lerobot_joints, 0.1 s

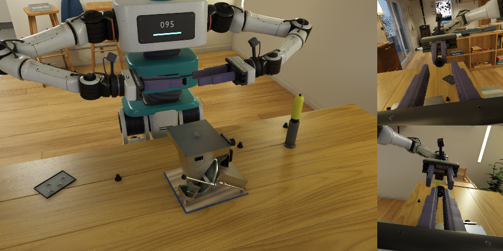R joints 75 68 -91 125 -7 33 -101, 351 -22 342, -1 100 -7, 100 1 0, 12. L joints 60 73 -75 126 -13 36 -95, 349 50 343, 2 -100 -7, -100 -2 0, 44. Torso joints 385. Base. Camera 1229 -258 753, -81 25 -53, 30 96 0
{"right_j1.pos": 74.6, "right_j2.pos": 67.6, "right_j3.pos": -91.2, "right_j4.pos": 124.7, "right_j5.pos": -6.7, "right_j6.pos": 32.5, "right_j7.pos": -100.8, "right_grip.pos": 9, "left_j1.pos": 60.0, "left_j2.pos": 72.8, "left_j3.pos": -75.0, "left_j4.pos": 125.6, "left_j5.pos": -13.4, "left_j6.pos": 36.4, "left_j7.pos": -94.8, "left_grip.pos": 35, "t1.pos": 385.2, "forward.pos": 0.0, "left.pos": 0.0, "turn_left.pos": 0.0}

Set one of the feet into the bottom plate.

{"right_j1.pos": 74.6, "right_j2.pos": 67.6, "right_j3.pos": -91.2, "right_j4.pos": 124.7, "right_j5.pos": -6.7, "right_j6.pos": 32.5, "right_j7.pos": -100.9, "right_grip.pos": 7, "left_j1.pos": 60.2, "left_j2.pos": 71.8, "left_j3.pos": -75.3, "left_j4.pos": 125.7, "left_j5.pos": -14.0, "left_j6.pos": 35.4, "left_j7.pos": -94.2, "left_grip.pos": 35, "t1.pos": 385.2, "forward.pos": -0.1, "left.pos": 0.0, "turn_left.pos": 0.0}
